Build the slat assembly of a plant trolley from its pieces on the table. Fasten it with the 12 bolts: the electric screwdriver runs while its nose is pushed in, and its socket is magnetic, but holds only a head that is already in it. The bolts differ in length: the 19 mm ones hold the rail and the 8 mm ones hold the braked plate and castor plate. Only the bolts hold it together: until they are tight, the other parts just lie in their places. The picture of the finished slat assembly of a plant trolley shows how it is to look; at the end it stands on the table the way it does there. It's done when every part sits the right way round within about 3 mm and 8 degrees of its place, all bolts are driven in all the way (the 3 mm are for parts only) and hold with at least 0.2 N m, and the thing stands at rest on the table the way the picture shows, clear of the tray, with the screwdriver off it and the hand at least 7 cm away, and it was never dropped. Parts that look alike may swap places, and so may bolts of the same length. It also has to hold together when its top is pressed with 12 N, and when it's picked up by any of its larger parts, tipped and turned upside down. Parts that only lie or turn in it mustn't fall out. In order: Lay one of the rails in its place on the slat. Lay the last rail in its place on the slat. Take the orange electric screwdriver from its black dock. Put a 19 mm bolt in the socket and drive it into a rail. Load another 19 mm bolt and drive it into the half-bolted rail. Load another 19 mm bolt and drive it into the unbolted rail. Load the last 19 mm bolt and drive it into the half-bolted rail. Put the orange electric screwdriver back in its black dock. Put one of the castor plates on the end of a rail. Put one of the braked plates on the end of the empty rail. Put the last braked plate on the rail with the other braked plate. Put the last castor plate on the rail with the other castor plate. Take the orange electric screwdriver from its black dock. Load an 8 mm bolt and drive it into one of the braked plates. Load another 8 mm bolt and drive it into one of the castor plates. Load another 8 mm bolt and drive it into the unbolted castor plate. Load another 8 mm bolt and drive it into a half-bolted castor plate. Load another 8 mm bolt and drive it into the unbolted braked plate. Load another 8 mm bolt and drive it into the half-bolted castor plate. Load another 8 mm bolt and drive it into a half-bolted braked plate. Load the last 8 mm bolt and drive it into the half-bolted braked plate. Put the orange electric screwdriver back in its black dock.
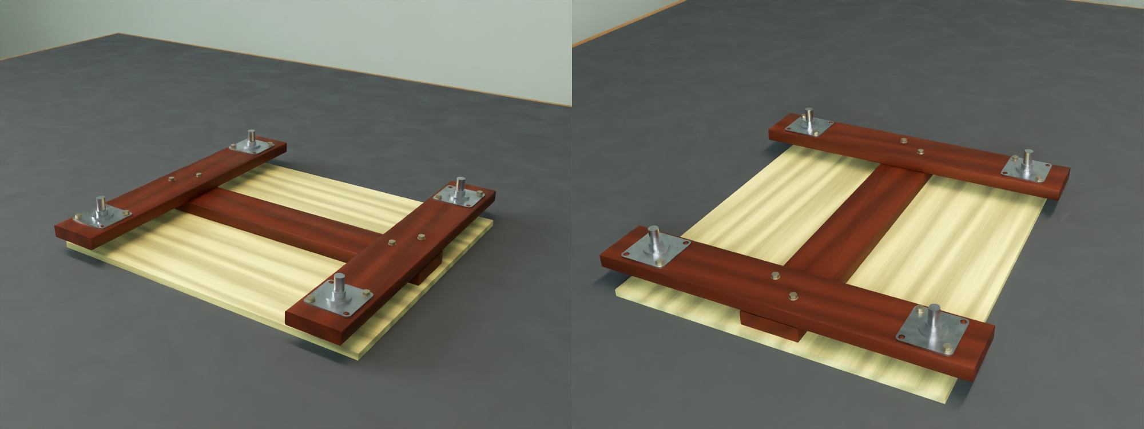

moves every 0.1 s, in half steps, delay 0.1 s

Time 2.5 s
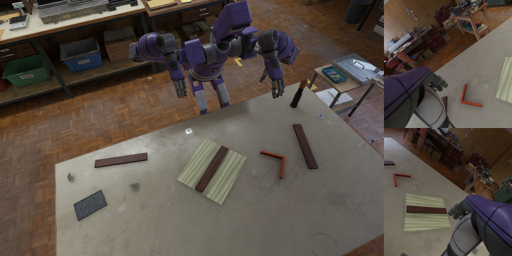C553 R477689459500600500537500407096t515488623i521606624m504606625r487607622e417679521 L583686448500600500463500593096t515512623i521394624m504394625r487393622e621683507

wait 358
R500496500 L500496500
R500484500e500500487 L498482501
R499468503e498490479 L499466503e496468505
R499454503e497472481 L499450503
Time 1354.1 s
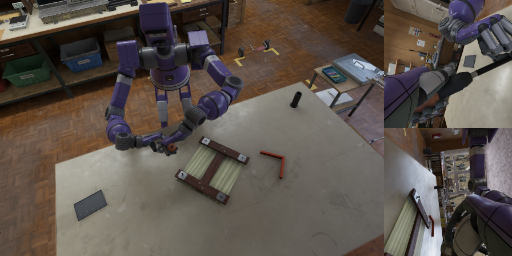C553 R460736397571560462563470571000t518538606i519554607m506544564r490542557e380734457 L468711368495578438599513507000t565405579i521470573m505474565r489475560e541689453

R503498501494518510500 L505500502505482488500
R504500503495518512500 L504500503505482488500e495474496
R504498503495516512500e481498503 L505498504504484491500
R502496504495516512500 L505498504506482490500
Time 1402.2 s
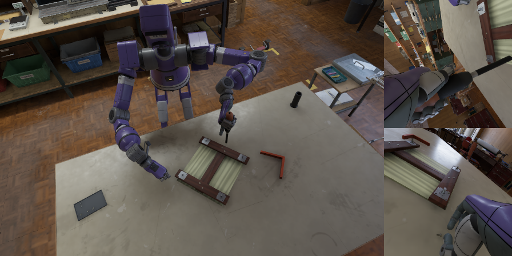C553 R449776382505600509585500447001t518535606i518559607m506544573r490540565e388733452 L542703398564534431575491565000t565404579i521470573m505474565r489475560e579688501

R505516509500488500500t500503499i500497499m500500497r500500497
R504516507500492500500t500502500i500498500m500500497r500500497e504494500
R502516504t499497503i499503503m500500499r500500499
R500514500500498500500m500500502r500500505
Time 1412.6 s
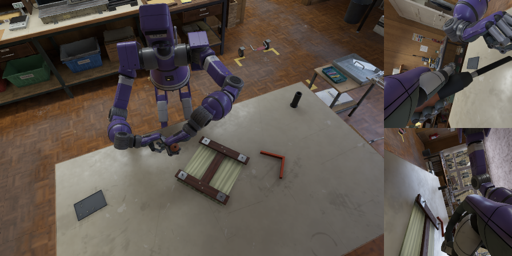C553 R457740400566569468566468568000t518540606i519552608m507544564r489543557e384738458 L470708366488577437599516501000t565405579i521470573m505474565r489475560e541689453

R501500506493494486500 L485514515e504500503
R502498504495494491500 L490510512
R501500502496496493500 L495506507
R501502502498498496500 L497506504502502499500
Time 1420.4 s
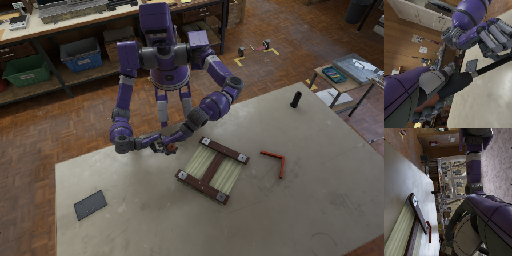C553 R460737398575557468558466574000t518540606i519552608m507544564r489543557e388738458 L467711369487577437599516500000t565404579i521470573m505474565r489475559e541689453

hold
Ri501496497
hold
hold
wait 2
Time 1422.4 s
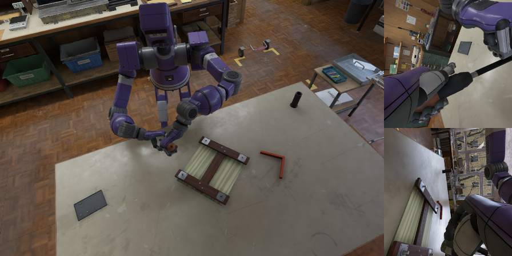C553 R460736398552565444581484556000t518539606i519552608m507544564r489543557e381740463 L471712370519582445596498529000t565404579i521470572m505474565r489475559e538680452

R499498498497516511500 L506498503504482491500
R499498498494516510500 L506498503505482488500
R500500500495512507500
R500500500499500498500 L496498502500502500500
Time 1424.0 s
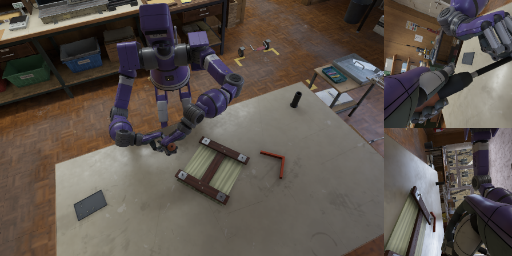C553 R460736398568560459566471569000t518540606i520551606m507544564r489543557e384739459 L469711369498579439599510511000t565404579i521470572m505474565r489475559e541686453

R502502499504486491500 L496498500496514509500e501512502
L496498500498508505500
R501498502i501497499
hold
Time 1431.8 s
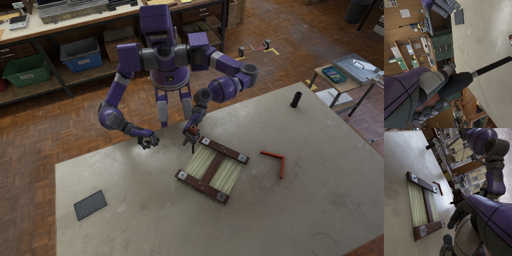C553 R440733397527582449596476513005t517533607i518561608m506544574r490540566e367736466 L499703379539541418592493540000t565404579i521471572m505474564r489475558e562685470

R481502494515532508500 L518500509493490495500
R480502492517532507500 L513500507495494496500
R480502492516534505500 L507500505498496496500
R480502492518534504500 L504500503
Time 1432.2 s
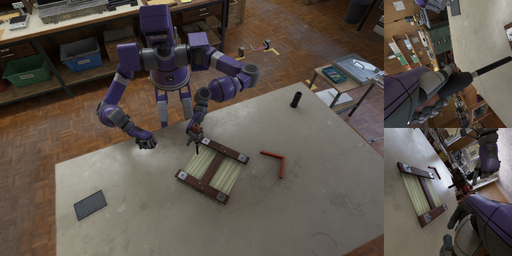C553 R435734396511589455597481486005t517533607i518561608m506544574r490540566e366734466 L503703381546535418589491546000t565404579i521471572m505474564r489475558e564687472

R482502491517532502500
R482502491517532502500
R482504491516532501500
R480504492517532498500
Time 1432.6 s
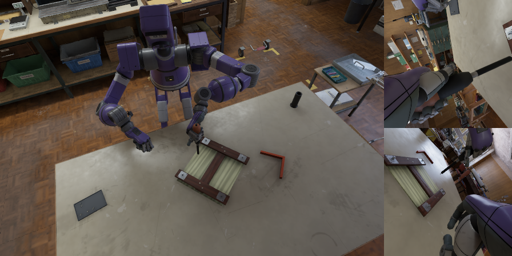C553 R431735394499594465591486461005t517533607i518561608m506544574r490540566e367733464 L503703381546535418588491546000t565404579i521471572m505474564r489475558e564687472

R479504491517534498500
R479502491517534498500
R479504491516532496500
R477504490518534495500
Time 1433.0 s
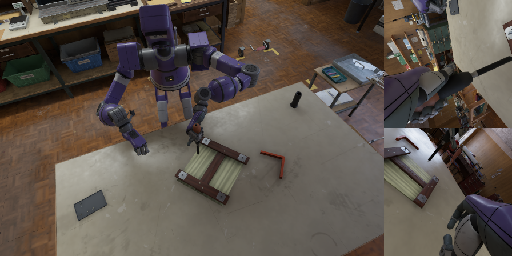C553 R426736393494598479578491438005t517533607i518561608m506544574r490540566e368732462 L503703381546535418588491546000t565404579i521471572m505474564r489475558e564687472

R477502490515532494500
R477502492515532494500
R480502492515530494500
R483502493512526493500
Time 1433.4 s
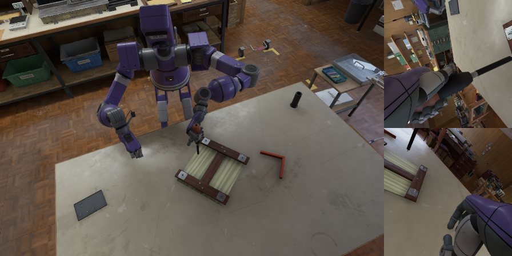C553 R422737391495599490562495422005t517533607i518561608m506544574r490540566e369732461 L503703381546535418588491546000t565404579i521471572m505474564r489475558e564687472

R484504495509522495500
R484504495507516496500
R486504496505512497500
R486502496504508498500
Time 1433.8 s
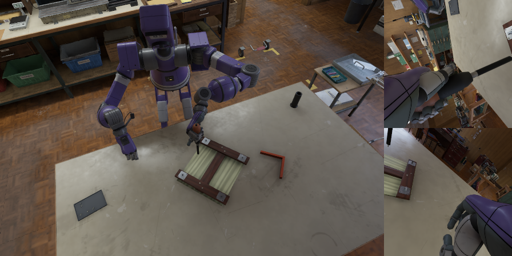C553 R418737390499600499547500412005t517533607i518561608m506544574r490540566e370732460 L503703381546535418588491546000t565404579i521471572m505474564r489475558e564687472

R490502498502504499500
hold
R500500500
hold
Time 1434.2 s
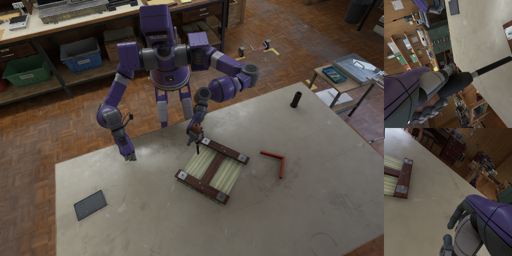C553 R416738390499600500545500411005t517533607i518561608m506544574r490540566e369731460 L503703381546535418588491546000t565404579i521471572m505474564r489475558e564687472

hold
hold
hold
hold
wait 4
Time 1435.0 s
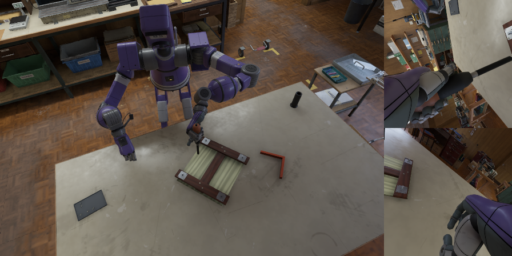C553 R417738390499600500545500411005t517533607i518561608m506544574r490540566e369731460 L503703381546535418588491546000t565404579i521471572m505474564r489475558e564687472

hold
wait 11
L502500499
L509504491501498502500
L518510479501494502500
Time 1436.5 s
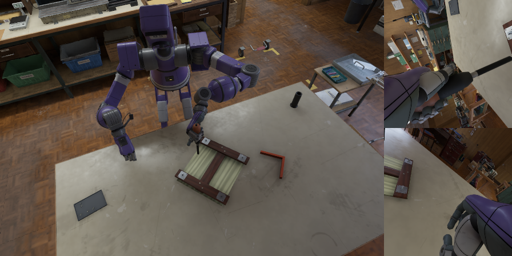C553 R417738390499600500545500411005t517533607i518561608m506544574r490540566e369731460 L503703381546535418588491546000t565404579i521471572m505474564r489475558e564687472

L530516462500490500500
L542522446500486500500
L551528435500482500500e481508481
L560532425500478500500
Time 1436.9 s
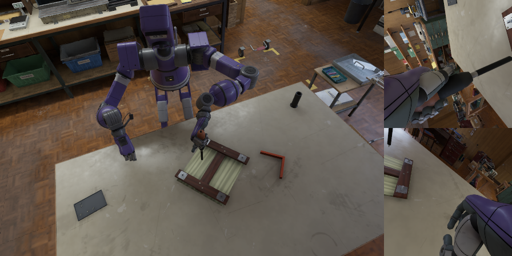C553 R417738390499600500545500411005t517533607i518561608m506544574r490540566e369731460 L510706373552535422585491552000t565404579i521471572m505474564r489475558e562689470

L562532420500478500500
L560534421501478502500
L560530421501478502500
L555532428500480500500
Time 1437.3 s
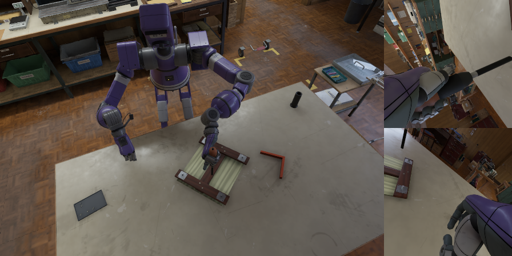C553 R417738390499600500545500411005t517533607i518561608m506544574r490540566e369731461 L523714357564535432575491565000t565404579i521471572m505474564r489475558e556692464

L551532437500482500500e455508467
L543534448500486500500
L532538463500490500500
L519544476500494500500
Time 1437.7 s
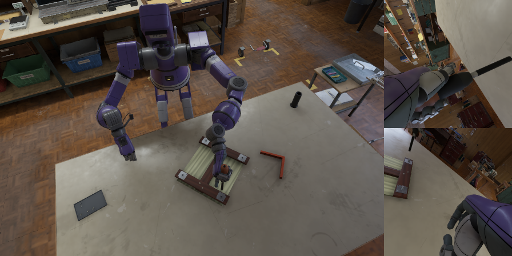C553 R417738390499600500545500411005t517533607i518561608m506544574r490540566e369731461 L535721343573535441566490575000t565404579i521470572m505474564r489475558e546695457

L510542488
L504538495
L502526499
L499512498
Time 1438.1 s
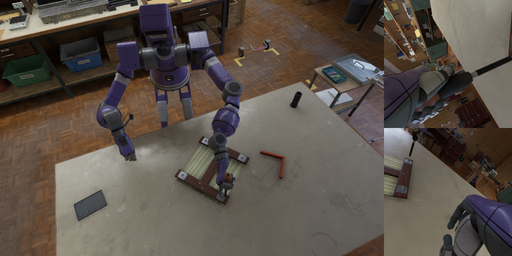C553 R417738390499600500545500411005t517533607i518561608m506544574r490540566e369731461 L538730340574535443563490577000t565404579i521470572m505474564r489475558e542699455

L500504500
hold
hold
L500498500499498503500
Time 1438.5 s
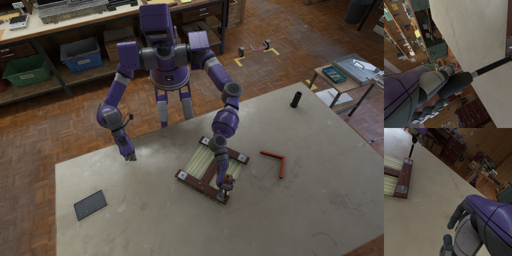C553 R417738390499600500545500411005t517533607i518561608m506544574r490540566e369731461 L538732340574535443564490577000t565404579i521470572m505474564r489475558e541700455

hold
hold
hold
hold
hold
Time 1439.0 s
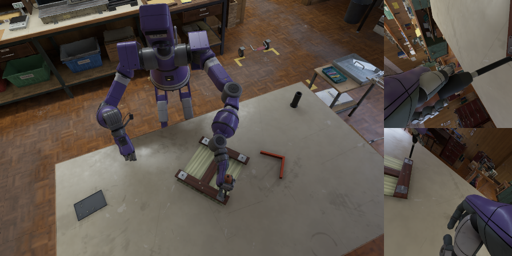C553 R417738390499600500545500411005t517533607i518561608m506544574r490540566e369731461 L538732340575535443563491577000t565404579i521470572m505474564r489475558e541701455

hold
hold
hold
hold
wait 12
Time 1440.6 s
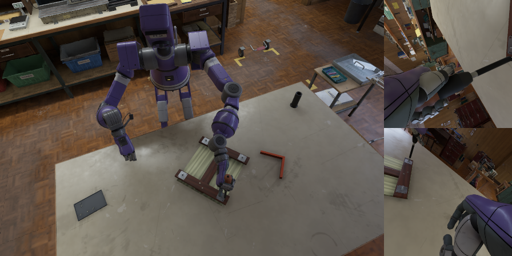C553 R417738390499600500545500411005t517533607i518561608m506544574r490540566e369731461 L538732340575535443563491577000t565404579i521470572m505474564r489475558e541701455

hold
hold
hold
hold
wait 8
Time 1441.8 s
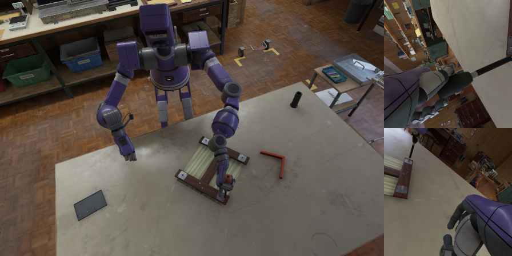C553 R417738390499600500545500411005t517533607i518561608m506544574r490540566e369731461 L538732340575535443563491577000t565404579i521470572m505474564r489475558e541701455

hold
hold
hold
hold
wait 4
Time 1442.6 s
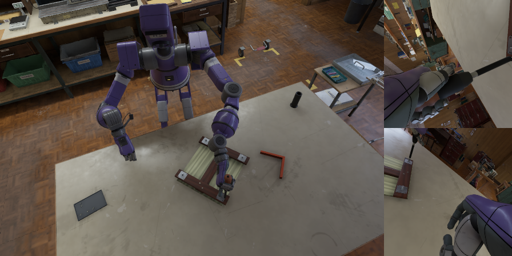C553 R417738390499600500545500411005t517533607i518561608m506544574r490540566e369731461 L538732340575535443563491577000t565404579i521470572m505474564r489475558e541701455

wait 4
L497500499
L493502495
L488504490
L487504489
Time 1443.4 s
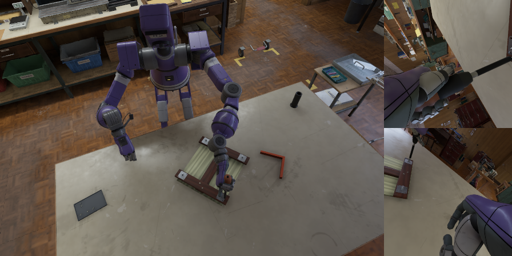C553 R417738390499600500545500411005t517533607i518561608m506544574r490540566e369731461 L538732339575535443563491577000t565404579i521470572m505474564r489475558e540701454

L488504490
L493504495
L497504499
hold
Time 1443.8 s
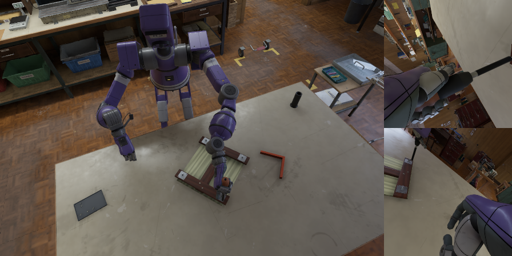C553 R417738390499600500545500411005t517533607i518561608m506544574r490540566e369731461 L535734337574535443563491577000t565404579i521470572m505474564r489475558e537701453

L501502502
hold
L500502500
hold
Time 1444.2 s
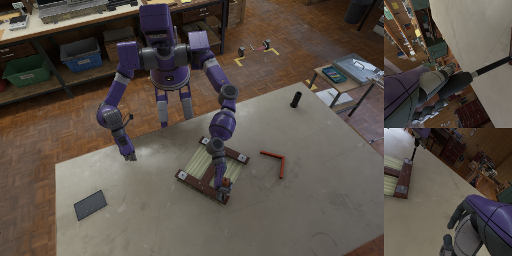C553 R417738390499600500545500411005t517533607i518561608m506544574r490540566e369731461 L535734337575535443563491577000t565404579i521470572m505474564r489475558e537702453

hold
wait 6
L498500501
L498502501
hold
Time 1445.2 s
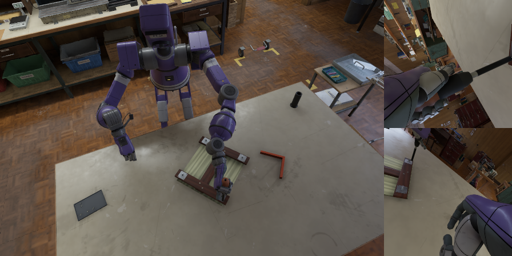C553 R417738390499600500545500411005t517533607i518561608m506544574r490540566e369731461 L535735337575535443563491577000t565404579i521470572m505474564r489475558e537702453

hold
L500498500
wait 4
L500500500
L498504501
L498508501
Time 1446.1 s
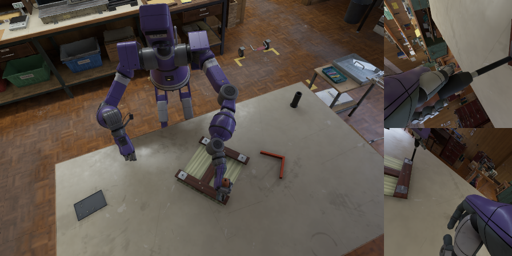C553 R417738390499600500545500411005t517533607i518561608m506544574r490540566e369731461 L535735337575535443563491577000t565404579i521470572m505474564r489475558e536702453

L498508501
L500512500
hold
hold
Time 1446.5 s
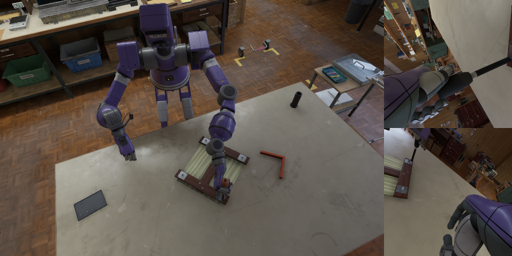C553 R417737390499600500545500411005t517533607i518561608m506544574r490540566e369731461 L535736337574535443563491577000t565404579i521471572m505474564r489475558e536702453

hold
hold
hold
L500508500
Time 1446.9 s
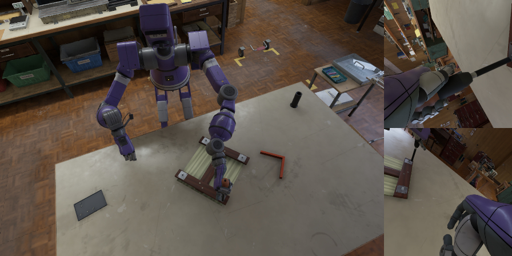C553 R417738390499600500545500411005t517533607i518561608m506544574r490540566e369731461 L535736337574535443563491577000t565405579i521471572m505475564r489475558e536703453

hold
hold
L500510500
hold
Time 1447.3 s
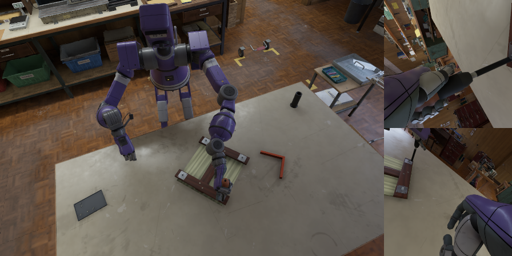C553 R416738390499600500545500411005t517533607i518561608m506544574r490540566e369731461 L535736337574535443563491577000t565405579i521471572m505474564r489475558e536703453

hold
hold
hold
hold
